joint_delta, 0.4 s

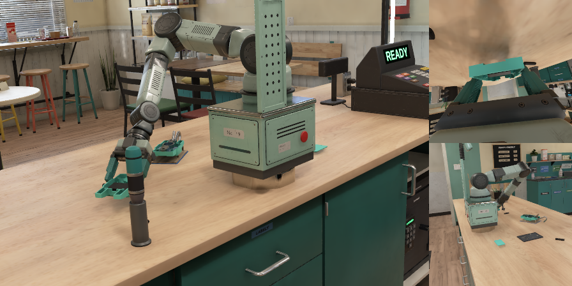R joints -1 77 46 121 -56 -5 -43, 198 370 63, -34 68 -65, -89 -45 0, 85. Camera -1038 1251 552, 68 -69 -26, -72 -69 -5

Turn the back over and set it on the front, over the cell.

R440328449538567554545496
